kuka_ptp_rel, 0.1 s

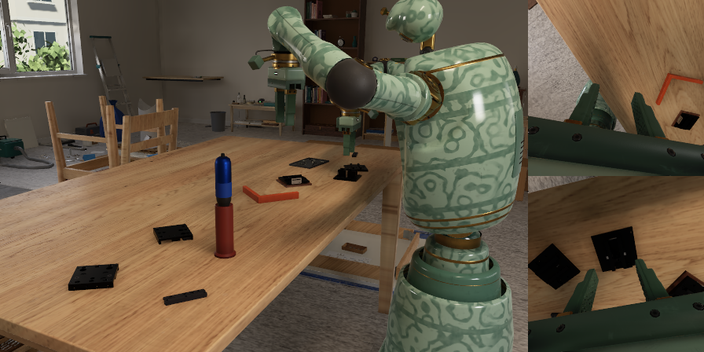R joints 115 45 -105 135 -119 95 -123, 385 -161 98, 0 0 -100, -4 100 0, 53. L joints 151 82 -107 122 -124 143 37, 379 382 272, 1 0 -100, 75 -66 1, 47. Torso joints 205. Base. Camera -105 1426 427, 44 -86 -25, -89 -46 0

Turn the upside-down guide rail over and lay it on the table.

L: PTP_REL {A1 -0.07, A2 0.02, A3 0.01, A4 -0.13, A5 -0.04, A6 0.21, A7 0.29}
